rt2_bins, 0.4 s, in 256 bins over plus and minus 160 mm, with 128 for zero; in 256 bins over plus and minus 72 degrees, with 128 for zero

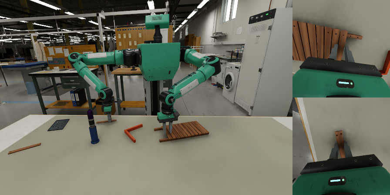R 290 -452 15, 0 0 -100, 100 -5 0, 20. L 576 -107 36, 5 0 -100, -1 -100 0, 24. Base. Camera 1267 -374 515, -92 19 -33, 22 98 -4

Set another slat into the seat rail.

0 132 139 173 135 139 112 254 127 128 154 125 129 123 181 128 128 128
